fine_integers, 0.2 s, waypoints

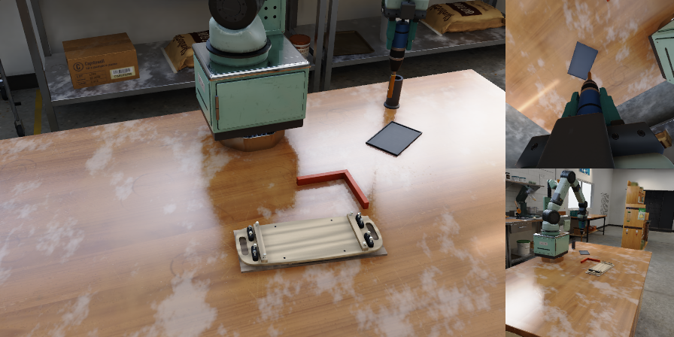R 119 354 1030, 0 0 -100, -42 -91 0, 37. Camera 1178 -361 1541, -77 24 -59, 30 95 0
11949,35378,102984,-30656,6793,-19,3676

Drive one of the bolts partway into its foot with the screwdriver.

16104,32190,102722,-30104,9075,1,2676
